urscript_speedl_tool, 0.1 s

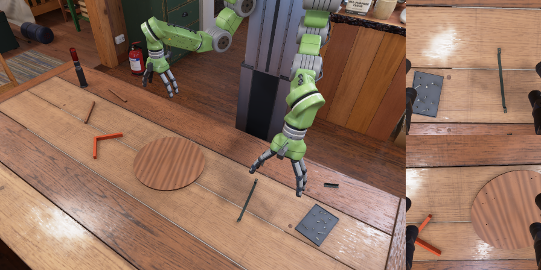R -186 692 1058, 0 100 0, 83 0 -56, 126, tips 18 -74 147, 18 74 147, -18 74 147, -18 -74 147. L 219 681 550, -17 96 -23, -82 -1 57, 126, tips 18 74 147, 18 -74 147, -18 -74 147, -18 74 147. Base. Camera 1710, 0 68 74, 100 0 0

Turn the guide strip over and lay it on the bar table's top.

speedl(in_tool([0.000, 0.000, 0.000, 0.00, 0.00, 0.00]), a=5) # right
rq_move(0) # right
set_thumb([0.000, 0.000, 0.000]) # right
set_index([0.000, 0.000, 0.000]) # right
set_middle([0.000, 0.000, 0.000]) # right
set_ring([0.000, 0.000, 0.000]) # right
speedl(in_tool([-0.016, 0.007, 0.041, -0.14, 0.00, -0.09]), a=5) # left
rq_move(7) # left
set_thumb([0.000, -0.025, 0.000]) # left
set_index([0.000, 0.020, 0.000]) # left
set_middle([0.000, 0.020, 0.000]) # left
set_ring([0.000, -0.020, 0.000]) # left
set_base([0.000, 0.000, 0.00])
